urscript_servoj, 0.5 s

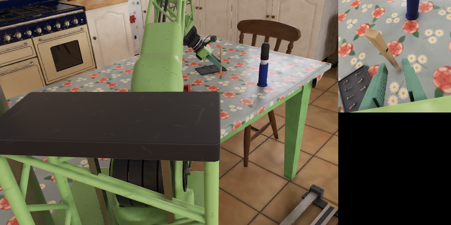R joints -1 59 79 -57 57 126, 1030 -147 71, 4 -70 -71, -100 -6 0, 30. Torso joints 609. Base. Camera -398 -136 633, 85 16 -50, 14 -99 -7
servoj([-0.0243, 1.0222, 1.3746, -0.9876, 0.9981, 2.2015])
rq_move(181)
set_torso([0.609])
set_base([0.000, 0.000, 0.0000])

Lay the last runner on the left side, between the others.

servoj([-0.0084, 0.9523, 1.5704, -1.3060, 0.7132, 2.2112])
set_base([0.000, 0.000, 0.0002])
